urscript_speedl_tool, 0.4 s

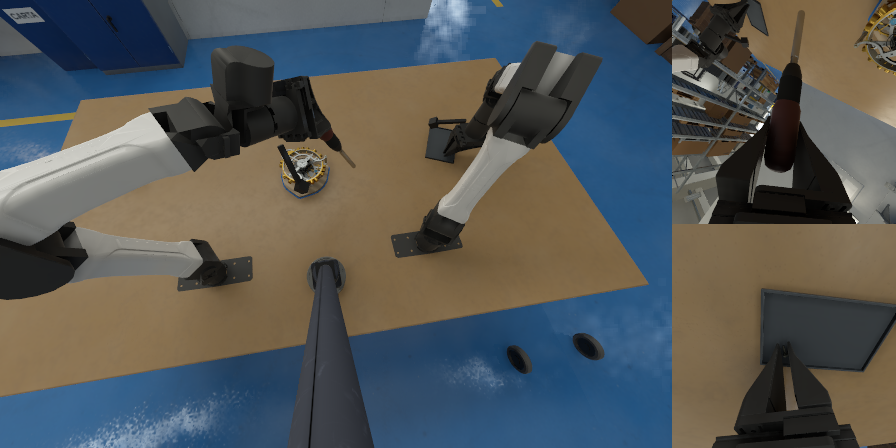R 374 606 517, 1 100 1, -4 -1 100, 10. L -33 364 378, 55 39 73, -82 43 38, 34. Camera 621, 0 92 39, 100 0 0

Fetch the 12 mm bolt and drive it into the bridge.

speedl(in_tool([0.003, -0.012, -0.014, 0.03, 0.02, -0.11]), a=5) # right
rq_move(219) # right
speedl(in_tool([0.000, 0.000, 0.000, 0.00, 0.00, 0.00]), a=5) # left
rq_move(172) # left
